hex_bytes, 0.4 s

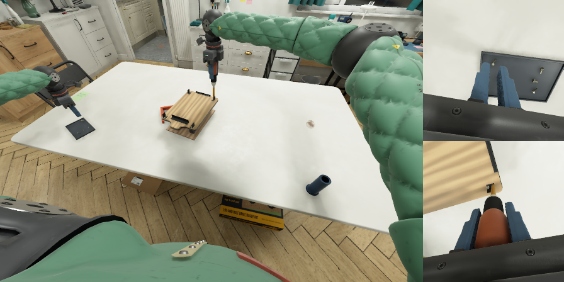R 12 369 748, 2 100 -2, 49 0 87, 34. L -730 543 653, -1 100 0, 70 0 -71, 13. Camera 597, 0 76 65, 100 0 0

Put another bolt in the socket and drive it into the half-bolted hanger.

800804815800800800FFF800800800800800800E26
